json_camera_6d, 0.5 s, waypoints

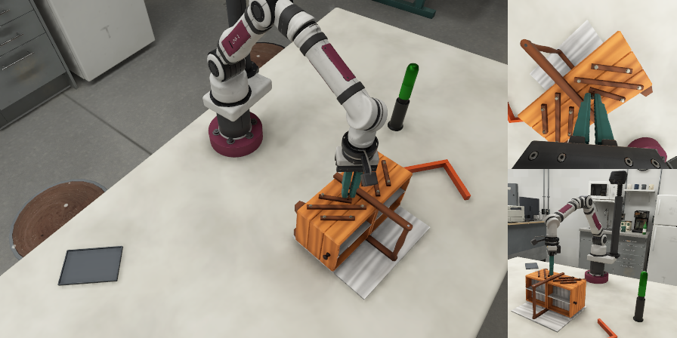R 217 53 902, 6 63 78, -100 2 5, 6. Camera 921, -6 -63 -78
{"arm": {"position": [0.217, 0.053, 0.902], "rotation": [-0.015, 0.779, -0.627, -0.998, 0.023, 0.052], "gripper": 0.006}}

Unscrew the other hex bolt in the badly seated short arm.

{"arm": {"position": [0.217, 0.053, 0.903], "rotation": [-0.020, 0.779, -0.627, -0.998, 0.019, 0.056], "gripper": 0.012}}
